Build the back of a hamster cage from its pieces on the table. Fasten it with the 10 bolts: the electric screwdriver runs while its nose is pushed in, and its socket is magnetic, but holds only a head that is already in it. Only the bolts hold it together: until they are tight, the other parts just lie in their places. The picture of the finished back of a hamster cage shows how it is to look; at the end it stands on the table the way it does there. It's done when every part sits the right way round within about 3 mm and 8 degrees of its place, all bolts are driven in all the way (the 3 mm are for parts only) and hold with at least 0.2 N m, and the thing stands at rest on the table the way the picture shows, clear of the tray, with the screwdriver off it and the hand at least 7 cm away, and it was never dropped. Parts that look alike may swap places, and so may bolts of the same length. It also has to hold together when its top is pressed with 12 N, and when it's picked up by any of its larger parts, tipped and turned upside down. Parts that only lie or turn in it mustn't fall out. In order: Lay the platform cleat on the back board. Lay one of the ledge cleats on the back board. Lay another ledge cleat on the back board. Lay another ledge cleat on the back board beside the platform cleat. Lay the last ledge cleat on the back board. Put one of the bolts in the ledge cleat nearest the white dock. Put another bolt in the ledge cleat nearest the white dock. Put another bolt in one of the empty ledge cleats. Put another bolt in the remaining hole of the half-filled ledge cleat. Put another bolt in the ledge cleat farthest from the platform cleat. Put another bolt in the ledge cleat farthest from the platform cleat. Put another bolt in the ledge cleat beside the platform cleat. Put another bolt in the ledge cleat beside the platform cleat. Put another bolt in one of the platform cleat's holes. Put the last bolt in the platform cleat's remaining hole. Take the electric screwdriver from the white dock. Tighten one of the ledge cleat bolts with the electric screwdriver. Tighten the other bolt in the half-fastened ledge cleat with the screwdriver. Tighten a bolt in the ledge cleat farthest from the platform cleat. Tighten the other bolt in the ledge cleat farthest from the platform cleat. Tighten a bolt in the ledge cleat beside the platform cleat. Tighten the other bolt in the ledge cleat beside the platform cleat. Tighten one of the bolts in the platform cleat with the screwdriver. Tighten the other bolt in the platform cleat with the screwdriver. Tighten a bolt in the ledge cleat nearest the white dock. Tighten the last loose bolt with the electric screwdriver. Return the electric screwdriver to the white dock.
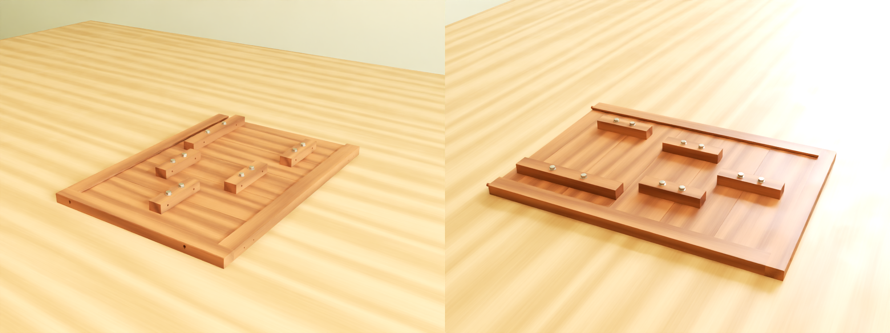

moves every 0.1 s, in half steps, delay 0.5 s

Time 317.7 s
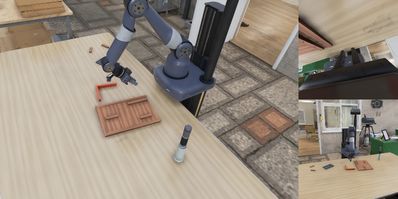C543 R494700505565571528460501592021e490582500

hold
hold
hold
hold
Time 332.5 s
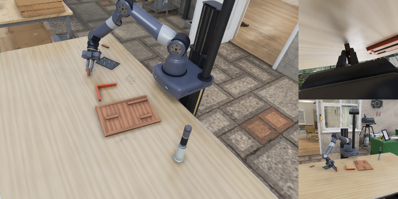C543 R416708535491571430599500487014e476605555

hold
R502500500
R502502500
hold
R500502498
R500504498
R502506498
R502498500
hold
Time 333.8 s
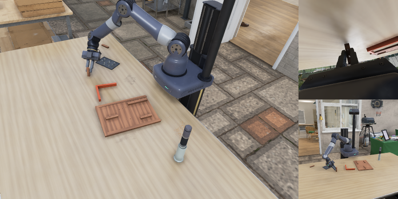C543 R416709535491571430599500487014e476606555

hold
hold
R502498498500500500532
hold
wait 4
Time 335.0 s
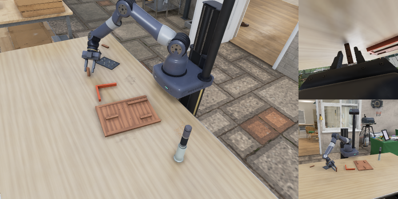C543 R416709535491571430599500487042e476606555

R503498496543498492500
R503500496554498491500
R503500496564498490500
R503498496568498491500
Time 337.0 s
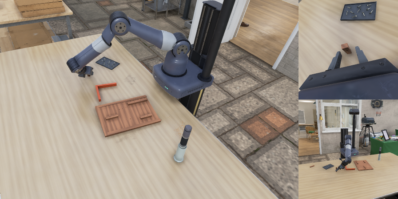C543 R416709533509571569599500487046e471609506

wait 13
R502498500500500500486
hold
R500500502502502500460
hold
hold
hold
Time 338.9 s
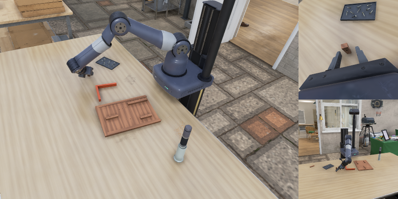C543 R416709533509571569599500487046e471610506

hold
hold
hold
hold
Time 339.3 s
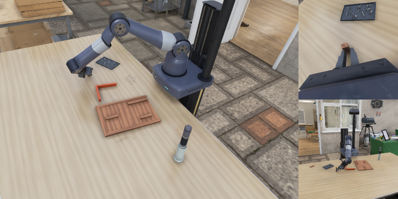C543 R416710533510571570599500486015e470610506

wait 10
R502492500
R502486500
R502476498500498498500
R507470495499496494500
R516464486494492487500
R526462473491486479500
R538466459486478468500
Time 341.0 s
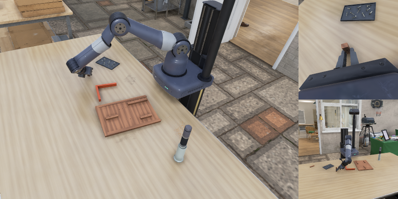C543 R416709533510571570599500487014e471610506

R550472446481470457500
R561476434475464448500
R568480426469458443500
R571482421466454441500
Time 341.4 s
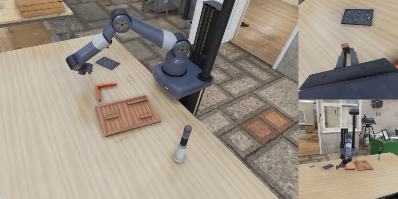C543 R419701530512572568599490494014e474603505

R571484421463452443500
R569490422461450444500
R571494423459450444500
R569502422457450446500
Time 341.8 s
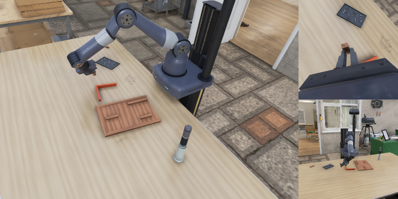C543 R431696516522578559587457524014e479595501

R571508423457450446500
R571512425455452448500
R566514426452452449500
R564514428452454451500
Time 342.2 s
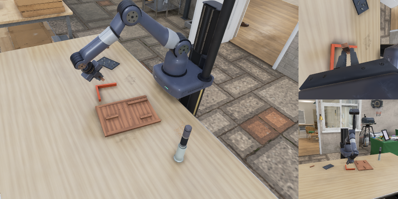C543 R446694499535581547547441566014e484591496

R561518434455458456500
R552522446460466464500
R538524459467474473500
R526524471476482481500
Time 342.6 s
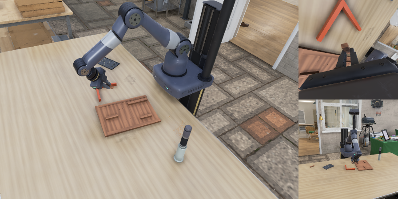C543 R459696484549579537503456590014e486592491

R516522484487490490500
R509518495
R504512501498500500500
hold
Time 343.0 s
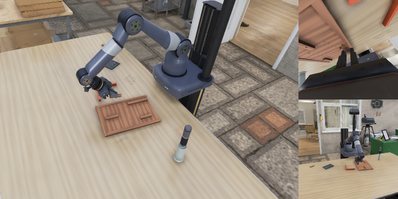C543 R470700471562573530467490594014e486597484

hold
hold
hold
hold
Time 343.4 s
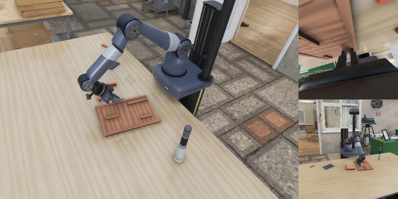C543 R473704467564571528460500592014e485601482

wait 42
R502500500
R504502499
R507504493500500498500
R512508483
R517512476
R519514476
R517516478
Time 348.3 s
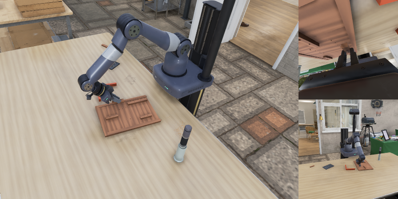C543 R473705467564571528460500592014e485602481

R512516485
R505514495
R502510500
R502508502
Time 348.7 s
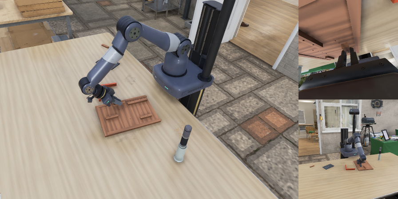C543 R475707464565570528460500592014e485603479

R502506502
hold
hold
hold
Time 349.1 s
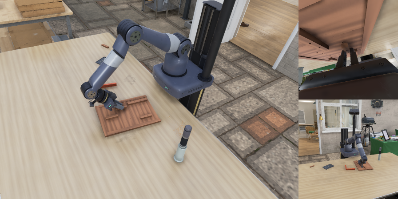C543 R478711460565571528460500592014e486606476

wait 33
R502500502500500500514
R502500502500500500507
hold
hold
hold
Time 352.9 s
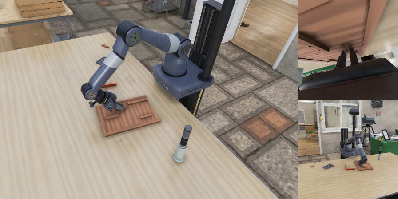C543 R478712460565571528460500592014e485607476

hold
hold
hold
hold
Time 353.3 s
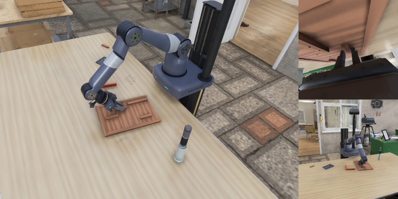C543 R478712460565570528460500592021e485607476

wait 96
R500496500
R500492500
R499484504
R501478508
R496472518498504502500
R490470531497508504504
R485472550497512506500
R479474564495518507500
R473480579495522509500
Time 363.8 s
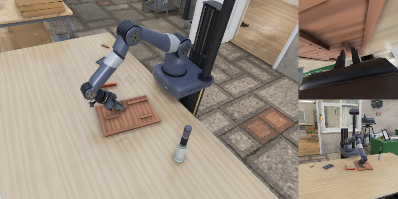C543 R478710460565571528460500592021e486606476

R470486589494524513500
R469488593494526515500
R467488594494526517500
R467488594495526520505
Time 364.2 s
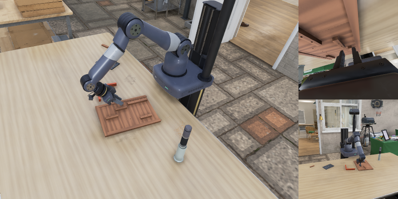C543 R476705467565573523465501594025e486599483

R467488594497526522504
R465490594497526522500
R465490594497526522500
R463488598499524524500
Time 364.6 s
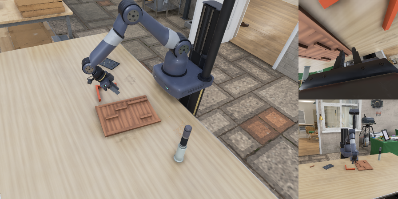C543 R469701485561579508483503599025e484589499

R463488598503524527500
R465490594504522527505
R465492596505522525503
R463494596505520525500
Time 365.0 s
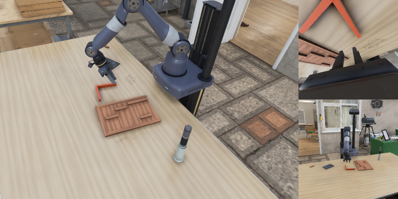C543 R460699508546588493505506600029e487580520

R465498596507518523500
R467502594507516523500
R466506592509516521500
R466508592509516521500
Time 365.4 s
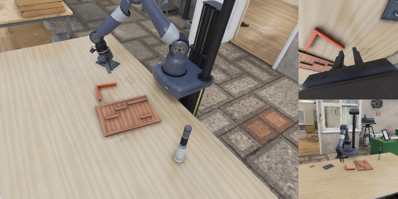C543 R453697526529595487520507598031e491576530

R466508592509514521500
R467508593511512520500
R467508593511512520500
R467510593511512520500
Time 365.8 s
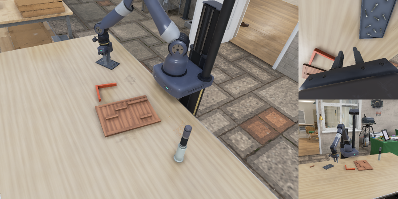C543 R446696547510599488532508594032e494575540

R467508593513512520500
R467508593513510520500
R469506593515508520500
R469506593516508518500
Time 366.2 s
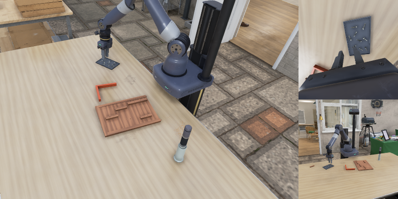C543 R438698568494600495541507591032e494577549

R467506593516508518500
R468508591516508518500
R472506587516508518500
R476504577516506516500
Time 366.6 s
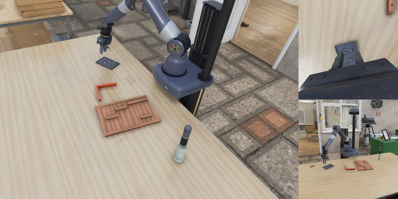C543 R431700588480598504548506588032e494582557

R480502562513504512500
R486502543509502509500
R490500527507502507500
R496500512
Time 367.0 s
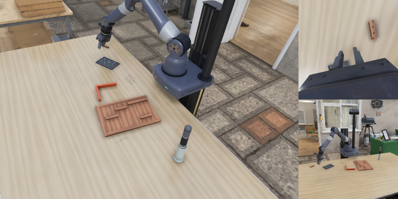C543 R424702608468593517552503585032e493588565

R499498504
hold
hold
R500498498
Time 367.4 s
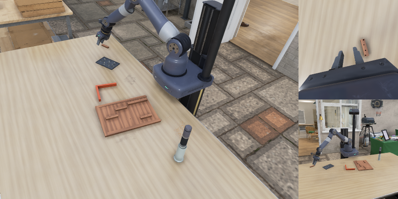C543 R419703623460588526555501583032e492593571

hold
hold
hold
hold
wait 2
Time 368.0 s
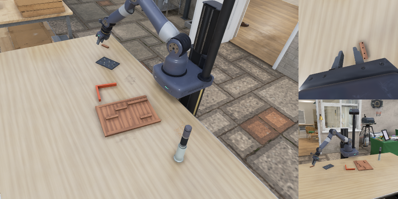C543 R418703624459587528556500583032e492594571

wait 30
R504500503
R507502507500500502500
R514508518
R521512525
R524516531
R526520532
R522524529
R517526520502502500500
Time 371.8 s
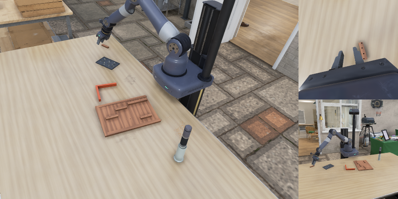C543 R420704626458587528556501583032e492595573

R511524511
R506522503
R502514500
R502508500500500500468
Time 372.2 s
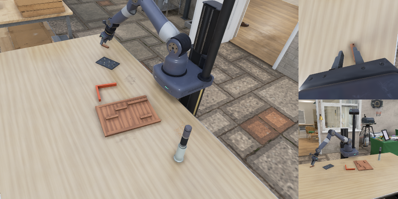C543 R424708632458587527556501583032e494597576

hold
R500500498
hold
hold
